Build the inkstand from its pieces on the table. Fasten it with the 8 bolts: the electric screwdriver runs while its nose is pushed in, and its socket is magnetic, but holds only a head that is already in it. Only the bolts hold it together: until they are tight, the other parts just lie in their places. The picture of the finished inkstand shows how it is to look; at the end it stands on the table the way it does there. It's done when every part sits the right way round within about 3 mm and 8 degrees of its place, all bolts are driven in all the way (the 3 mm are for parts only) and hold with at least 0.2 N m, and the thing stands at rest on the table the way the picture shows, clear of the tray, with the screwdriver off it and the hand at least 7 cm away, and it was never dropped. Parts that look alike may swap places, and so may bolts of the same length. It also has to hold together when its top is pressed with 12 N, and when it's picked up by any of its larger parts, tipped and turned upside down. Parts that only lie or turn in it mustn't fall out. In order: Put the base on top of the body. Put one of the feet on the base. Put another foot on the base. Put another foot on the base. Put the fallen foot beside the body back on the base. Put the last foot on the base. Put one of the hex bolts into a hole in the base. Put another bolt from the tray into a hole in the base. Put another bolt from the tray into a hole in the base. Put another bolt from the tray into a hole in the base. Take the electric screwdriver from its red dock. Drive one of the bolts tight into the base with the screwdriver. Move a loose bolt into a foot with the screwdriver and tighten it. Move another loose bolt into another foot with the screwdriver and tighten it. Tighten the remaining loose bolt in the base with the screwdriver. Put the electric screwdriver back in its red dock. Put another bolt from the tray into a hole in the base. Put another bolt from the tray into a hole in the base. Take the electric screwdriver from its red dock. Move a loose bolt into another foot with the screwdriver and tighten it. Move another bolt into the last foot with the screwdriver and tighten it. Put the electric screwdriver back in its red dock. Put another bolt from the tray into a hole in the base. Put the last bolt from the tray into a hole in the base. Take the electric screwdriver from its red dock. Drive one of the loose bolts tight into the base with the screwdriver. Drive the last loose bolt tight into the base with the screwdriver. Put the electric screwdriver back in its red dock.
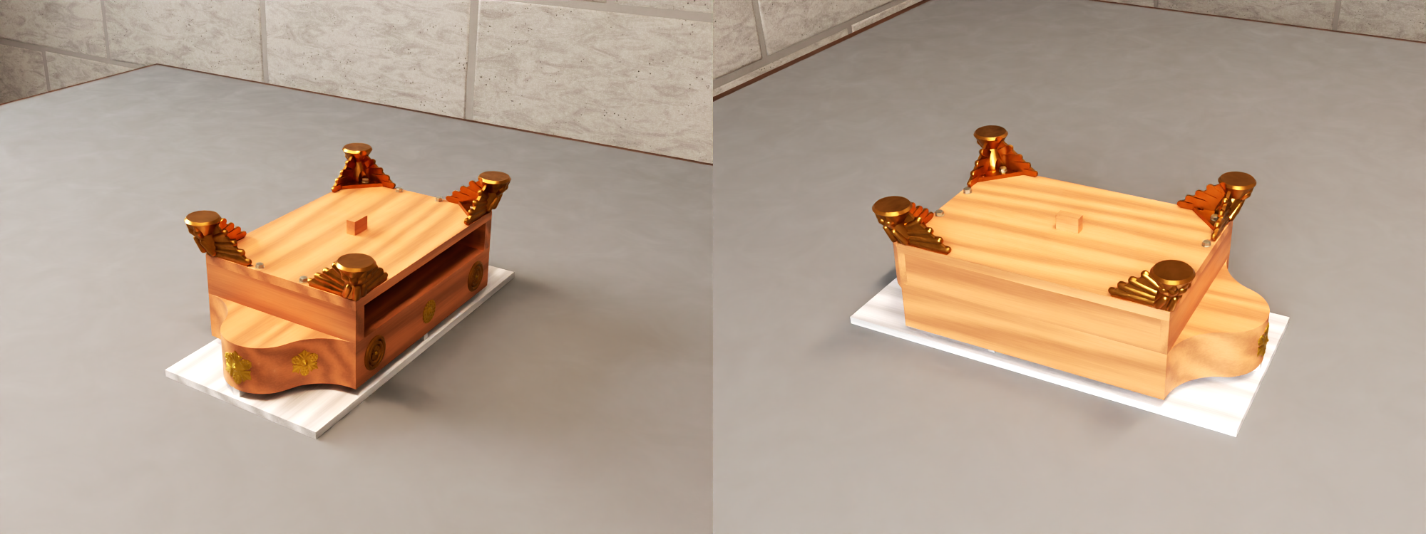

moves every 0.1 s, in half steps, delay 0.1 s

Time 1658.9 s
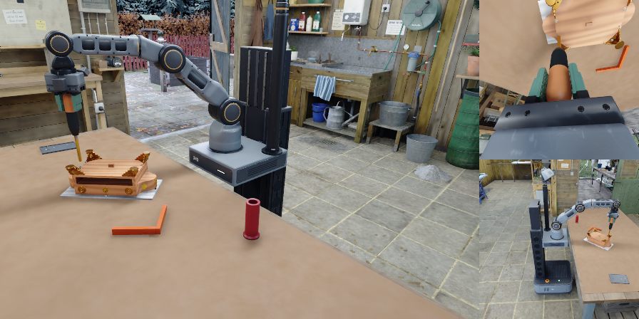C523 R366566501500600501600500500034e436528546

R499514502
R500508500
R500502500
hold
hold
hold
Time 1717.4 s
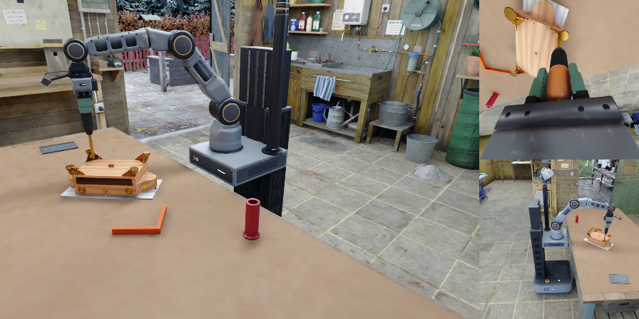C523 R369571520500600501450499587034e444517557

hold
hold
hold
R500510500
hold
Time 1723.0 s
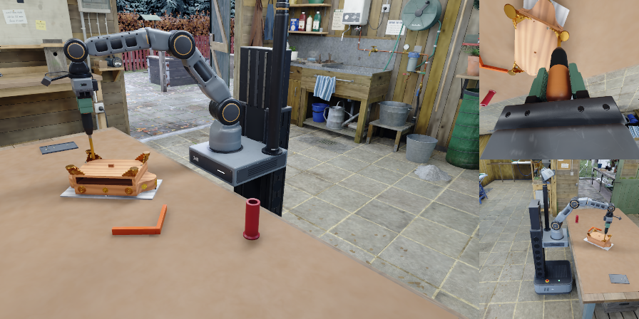C523 R368571520500600501446499584034e444517557

hold
hold
hold
R500498500
hold
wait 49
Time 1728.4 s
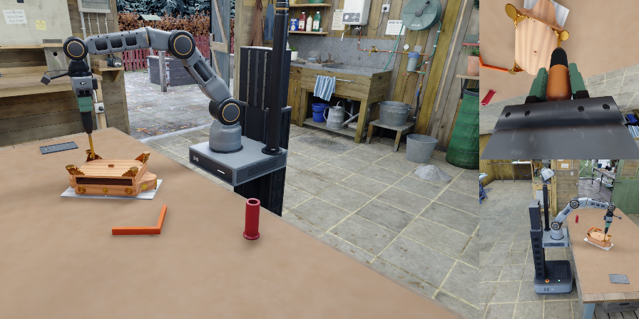C523 R369569520500600501446499584034e444516557

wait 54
R501496498
R502492497
R503484495
R502474492
R499462486498502499500
R496458479498506499500
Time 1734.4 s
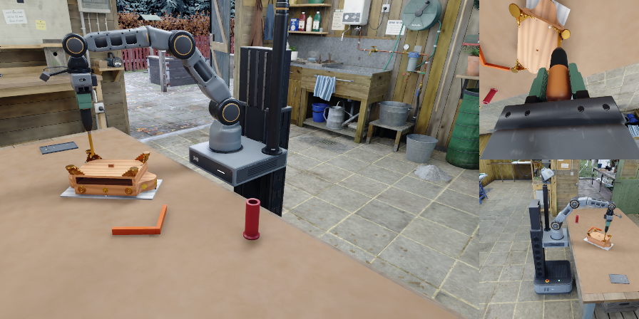C523 R369565518500600501447499585034e444517557

R491462476500510500500
R489474472500514500500
R484494472500516500500
R485512475499514502500
R490530482499510502500
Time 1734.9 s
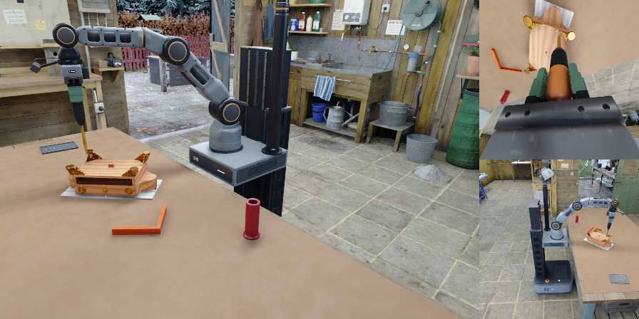C523 R366561511500600501457499590034e439522552

R493536489500508500500
R497532493
R499522497
R502510501
R500504500
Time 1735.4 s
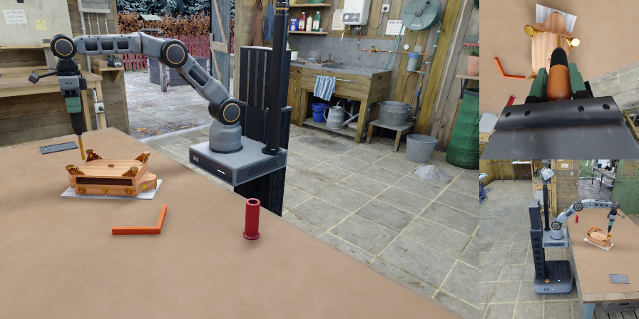C523 R365568510500600501460499592034e438523551

hold
R500498500
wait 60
R502498501
R503500502
R505502503
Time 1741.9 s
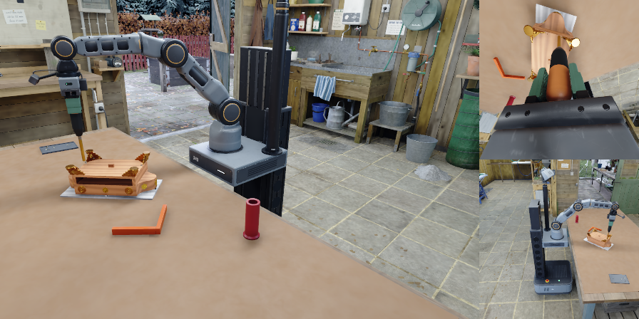C523 R365569510500600501460499592034e438523551

R505502503
R503500502
R502500501
hold
R502502501
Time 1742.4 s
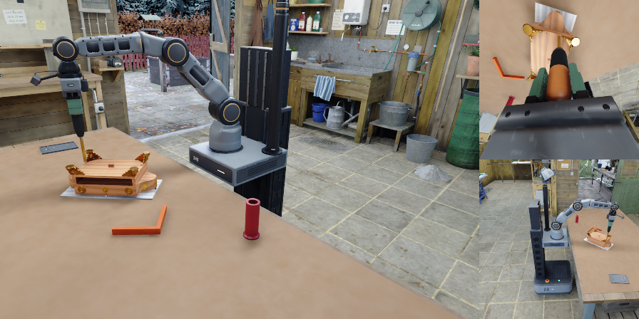C523 R366570510500600501460499592034e439522552

hold
R500500500
hold
hold
hold
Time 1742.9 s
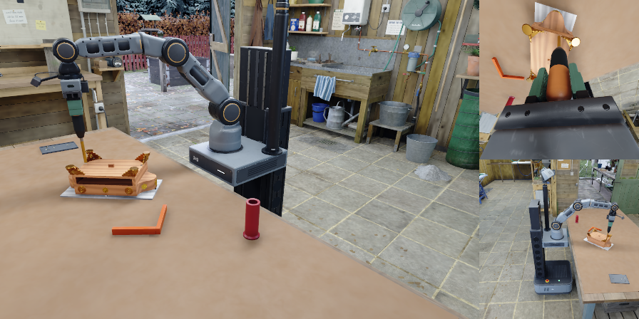C523 R366570510500600501460499592034e439522552

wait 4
R500500500
R500506500
R500512500
R500516500
hold
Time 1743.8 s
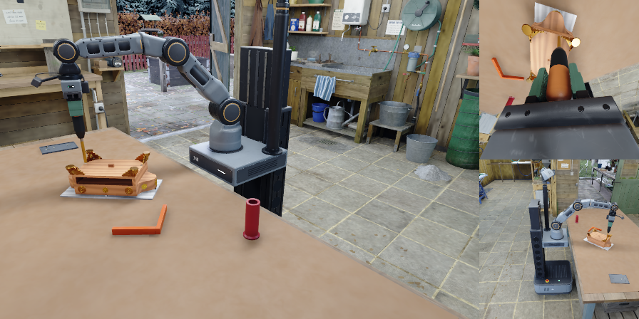C523 R366571510500600501460499592034e439522552

hold
hold
hold
hold
R500510500
